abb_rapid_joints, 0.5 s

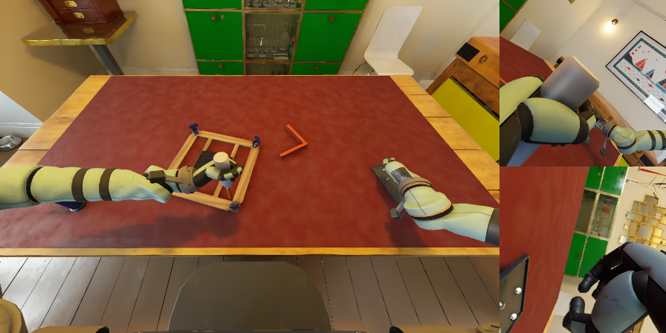R joints 15 96 -47 121 -14 -61 85, 467 -485 77, 53 -67 -52, 84 50 21, 2, tips 15 29 90, 15 50 92, 5 37 62. L joints 65 69 -83 130 52 26 89, 345 12 219, -48 -87 6, -88 48 -2, 0, tips 30 -55 85, 17 -30 60, 5 -29 59. Torso joints 195. Base. Head 0 46. Camera 168 -1 541, 55 0 -84, 0 -100 0
T_ROB_R: MoveAbsJ [14.7,95.6,-47.3,120.8,-14.1,-61.2,84.6], vmax, fine, tool0;
T_ROB_R: g_MoveTo 1.8;
T_ROB_R: Set_thumb [14.9,29.2,90.1];
T_ROB_R: Set_index [15.3,50.2,91.7];
T_ROB_R: Set_middle [5.3,36.8,62.1];
T_ROB_L: MoveAbsJ [65.4,68.7,-83.1,129.8,51.7,25.8,88.9], vmax, fine, tool0;
T_ROB_L: g_MoveTo 0.0;
T_ROB_L: Set_thumb [29.9,-55.1,84.7];
T_ROB_L: Set_index [16.6,-29.7,59.7];
T_ROB_L: Set_middle [4.5,-29.2,59.2];
Set_torso [194.5];
Set_base [0.0,0.0,0.0];
Set_head [-0.1,46.0];

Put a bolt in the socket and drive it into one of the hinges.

T_ROB_R: MoveAbsJ [12.8,99.8,-45.5,111.1,-18.0,-47.7,93.7], vmax, fine, tool0;
T_ROB_R: g_MoveTo 1.5;
T_ROB_R: Set_thumb [15.2,28.8,90.1];
T_ROB_R: Set_index [15.1,50.4,91.6];
T_ROB_R: Set_middle [5.3,37.0,62.2];
T_ROB_L: MoveAbsJ [65.6,68.9,-83.3,129.8,51.5,25.8,89.1], vmax, fine, tool0;
T_ROB_L: Set_thumb [28.1,-60.8,81.6];
T_ROB_L: Set_index [17.6,-37.6,44.8];
T_ROB_L: Set_middle [4.3,-40.2,47.2];
Set_base [0.0,-0.3,0.0];
Set_head [-0.3,45.9];
